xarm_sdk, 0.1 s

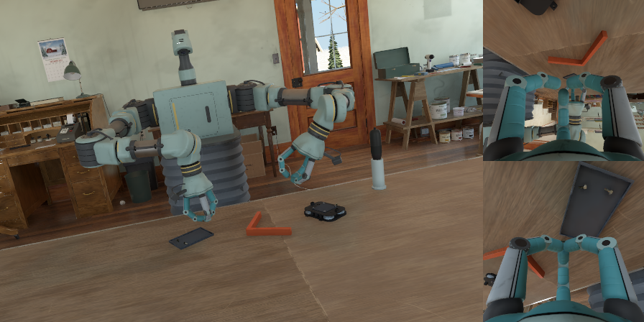R 483 -20 809, 4 9 -100, -97 -24 -6, 0, tips 0 -8 131, 8 4 131, -6 3 131. L 499 246 892, -15 -57 -81, 94 17 -29, 12, tips 0 14 133, 12 -7 132, -13 -7 133. Base. Camera 1581 8 1247, -97 9 -24, 13 98 -15
right.set_servo_cartesian([482.9, -19.6, 808.9, -176.3, 4.4, -75.6])
right.set_gripper_position(0)
right.move_thumb(0.0, -8.2, 131.4)
right.move_index(7.6, 4.1, 131.3)
right.move_middle(-6.4, 3.5, 131.1)
left.set_servo_cartesian([499.0, 246.0, 892.5, -160.1, 30.6, 110.9])
left.set_gripper_position(71)
left.move_thumb(0.0, 13.9, 133.1)
left.move_index(11.7, -6.6, 132.4)
left.move_middle(-12.6, -7.4, 133.2)
base.move(0.0, 0.0, 0.0)

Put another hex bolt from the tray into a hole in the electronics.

right.set_servo_cartesian([483.7, 22.8, 822.8, -168.3, 7.9, -50.9])
right.set_gripper_position(3)
right.move_thumb(0.0, -6.5, 130.3)
right.move_index(5.5, 3.2, 129.8)
right.move_middle(-3.5, 1.7, 129.1)
left.set_servo_cartesian([496.8, 234.5, 881.9, -160.2, 30.9, 111.1])
left.set_gripper_position(73)
left.move_index(11.9, -6.6, 132.3)
left.move_middle(-11.9, -7.0, 133.2)
base.move(0.1, 0.0, 0.0)
